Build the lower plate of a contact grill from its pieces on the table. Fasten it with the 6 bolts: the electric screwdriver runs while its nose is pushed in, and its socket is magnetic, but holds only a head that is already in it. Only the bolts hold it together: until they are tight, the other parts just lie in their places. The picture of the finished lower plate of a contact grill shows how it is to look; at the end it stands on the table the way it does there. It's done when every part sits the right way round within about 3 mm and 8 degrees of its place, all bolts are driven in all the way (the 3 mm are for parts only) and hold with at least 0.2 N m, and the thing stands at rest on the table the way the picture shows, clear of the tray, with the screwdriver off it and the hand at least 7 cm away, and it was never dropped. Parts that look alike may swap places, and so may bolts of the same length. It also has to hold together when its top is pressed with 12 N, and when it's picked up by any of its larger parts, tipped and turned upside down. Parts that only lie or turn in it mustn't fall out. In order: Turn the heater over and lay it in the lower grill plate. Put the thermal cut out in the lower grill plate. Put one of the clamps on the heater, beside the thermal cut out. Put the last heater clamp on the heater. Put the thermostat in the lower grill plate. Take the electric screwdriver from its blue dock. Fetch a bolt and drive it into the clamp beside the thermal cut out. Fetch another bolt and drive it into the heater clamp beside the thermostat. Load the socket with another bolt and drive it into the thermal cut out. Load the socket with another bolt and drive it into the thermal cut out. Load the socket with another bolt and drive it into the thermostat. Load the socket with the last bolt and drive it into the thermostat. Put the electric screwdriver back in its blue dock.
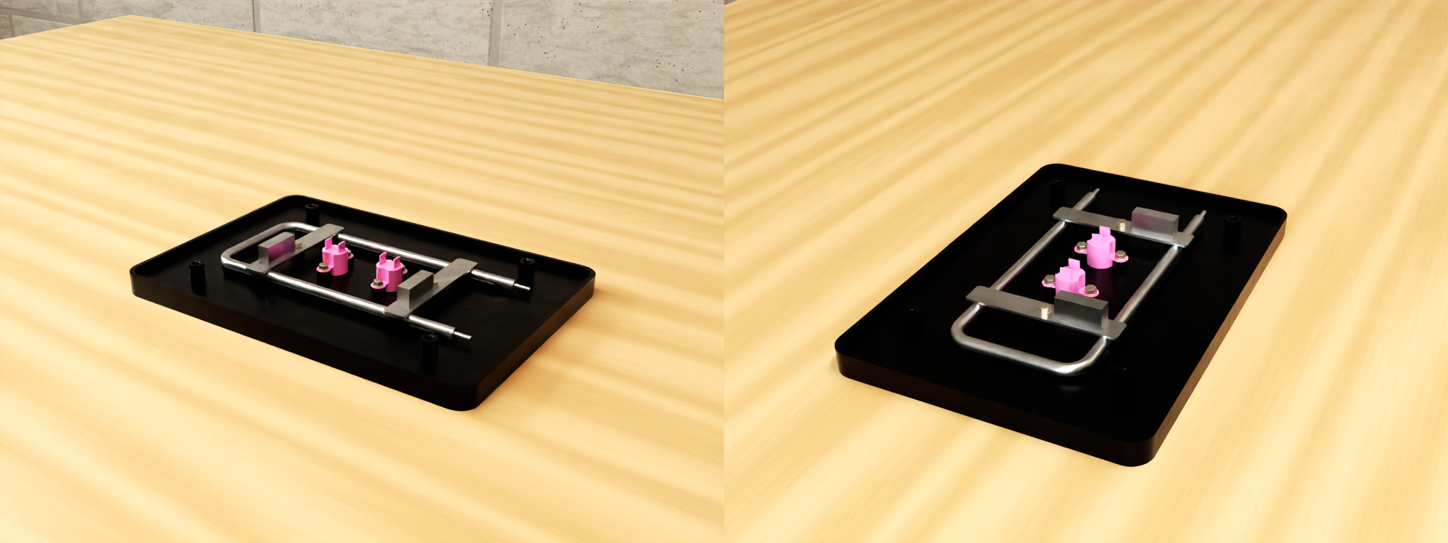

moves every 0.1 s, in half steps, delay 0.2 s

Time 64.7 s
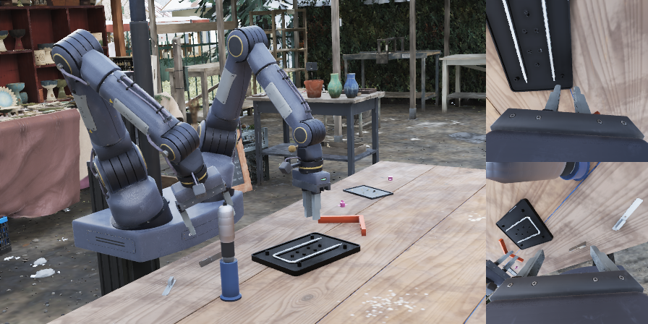C512 R473615606523591535408532477092e403513610 L539633666500600500451500587025e500514700

L537494595500512500500
L536494597500512500500
L538496598500512500500
L539496596502512499500
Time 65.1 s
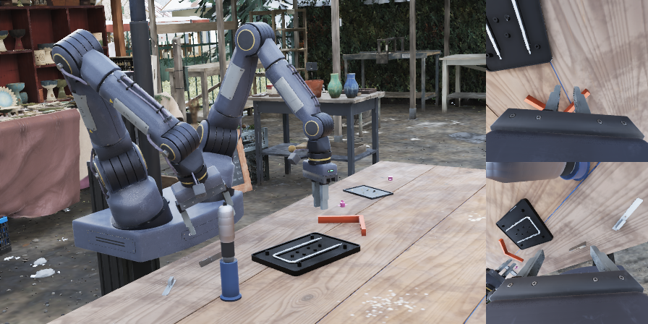C512 R473615606523591535408532477092e403513610 L547632683500600499459500591025e505513709

L536494597502512499500
L536492597500512500500
L537494593500512500500
L539494594500512500500
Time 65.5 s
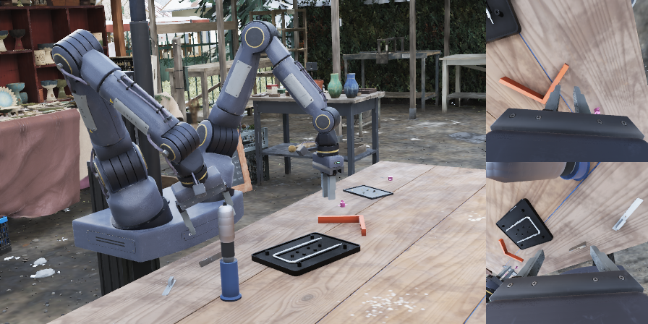C512 R473615606523591535408532477092e403513610 L555631704500600500467500594025e509512722

L536496591500512500500
L534498589500512500500
L530506573502510500500
L525514559502508500500
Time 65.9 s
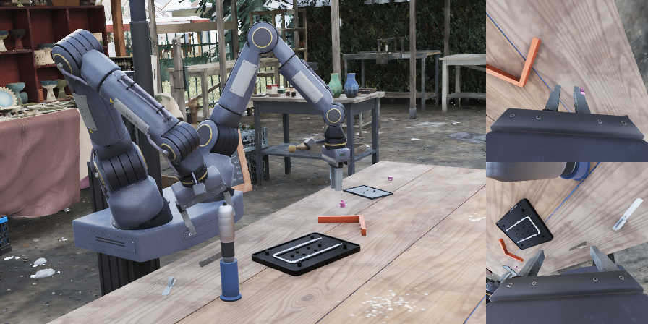C512 R473615606523591535408532477092e403513610 L563630724500600499476501597025e512513732

L516520543500506498500
L510522527500504498500
L503518513
L501516504
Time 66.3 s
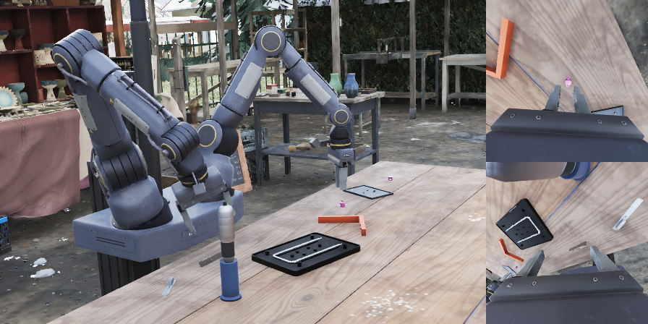C512 R473615606523591535408532477092e403513610 L569635735500600499482500598025e517516736

L500510500
L498504500
hold
L498500500
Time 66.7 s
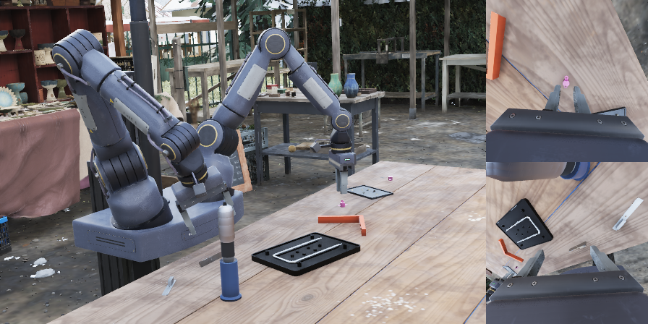C512 R473615606523591535408532477092e403513610 L569637736500600500482500598025e519517735

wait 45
L498500501
L498502501
L498506500
L500510500
L500512500
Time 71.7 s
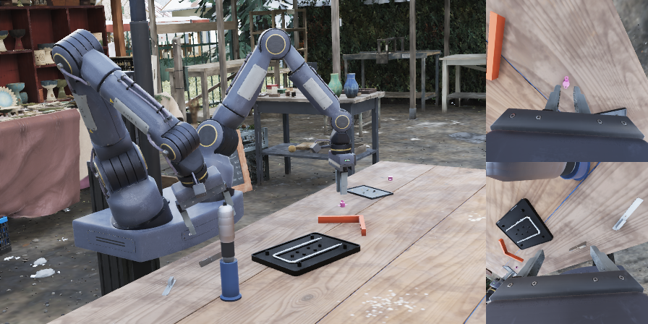C512 R473615606523591535408532477092e403513610 L569638736500600500482500598025e520517735

L498512500
L498512500
L498514500
L498514500
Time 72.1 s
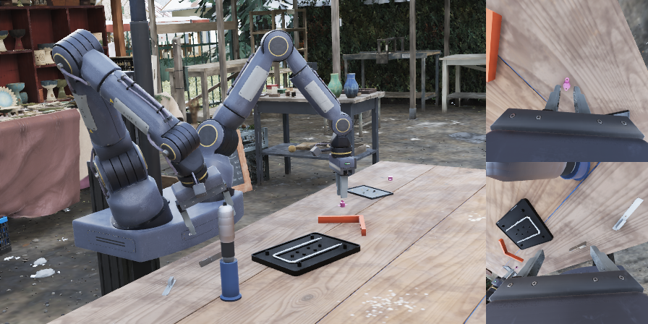C512 R473615606523591535408532477092e403513610 L569641735500600500482500598025e521519735

L498512500
L498508500
L500506502
L500504502
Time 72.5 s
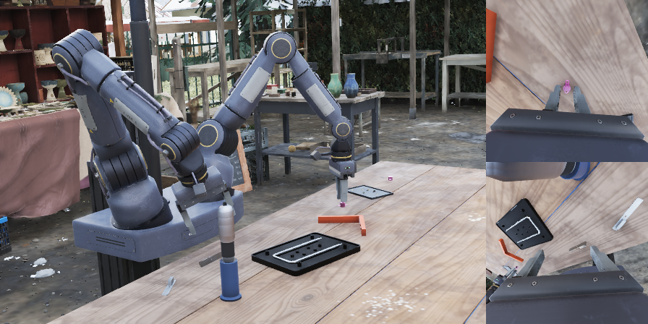C512 R473615606523591535408532477092e403513610 L569644735500600500482500598025e523520734

L500502500
L498502500
hold
hold
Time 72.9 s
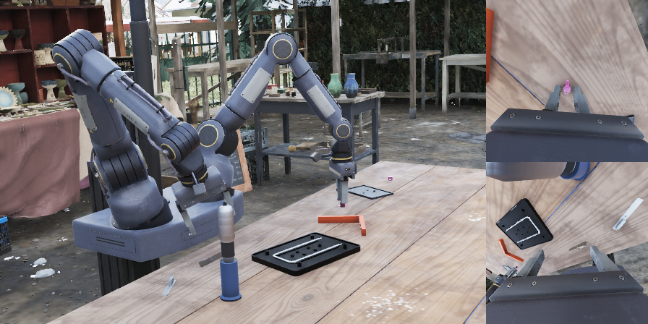C512 R473615606523591535408532477092e403513610 L569645735500600500482500598025e524521734

L498498501500500500475
hold
hold
L500498500
hold
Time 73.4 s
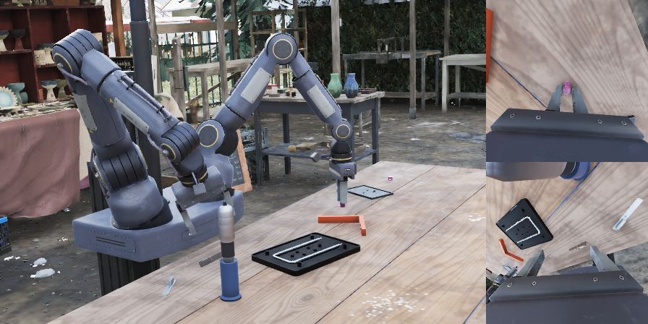C512 R473615606523591535408532477092e403513610 L569645735500600500482500598012e524521734

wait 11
L498496501
L498492501
L498488500
L498478500
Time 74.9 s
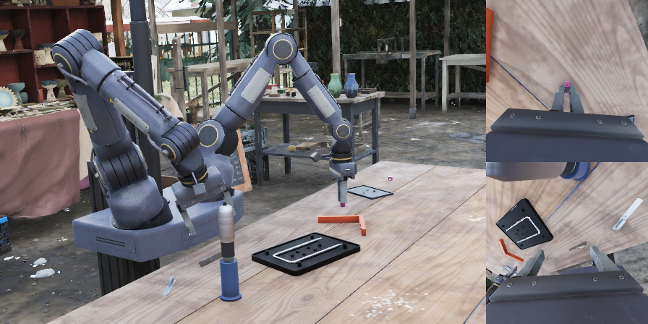C512 R473615606523591535408532477092e403513610 L569645735500600500482500598010e524521734

L498468500
L497458497
L495456488500504500500
L490458475500508500500
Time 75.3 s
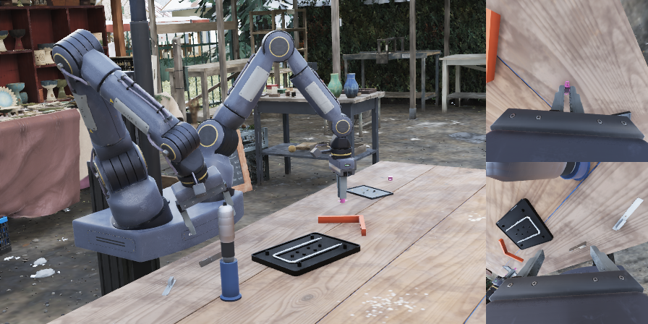C512 R473615606523591535408532477092e403513610 L569639735500600500482500598010e520518735

L485466459500512500500
L479476443500516500500
L472484427500522500500e481488477
L468494418500526500500
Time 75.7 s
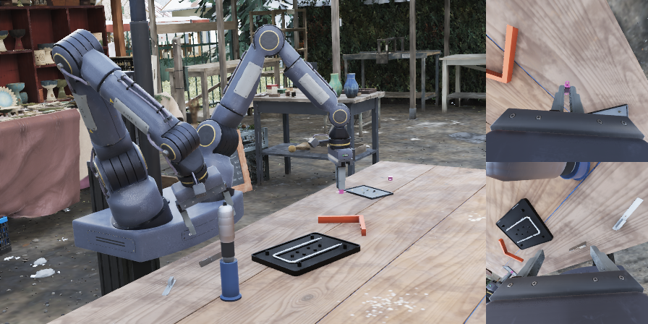C512 R473615606523591535408532477092e403513610 L567632730500600500487500599010e515514735

L470500412500526500500
L468500410500526502500
L466498410498528501500
L464500411498528500500
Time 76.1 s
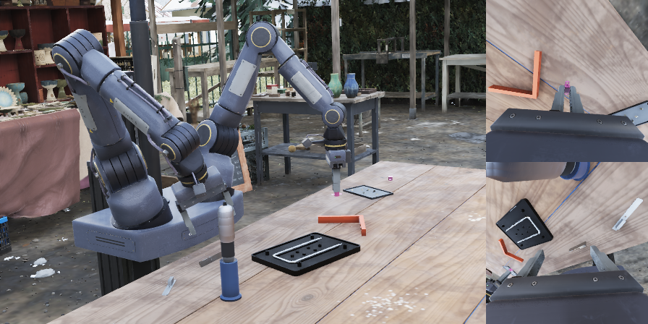C512 R473615606523591535408532477092e403513610 L561630713500600500505500600010e511512730

L464500409498528500500
L467500408500528500500
L468500410500526500500
L467500408500528500500
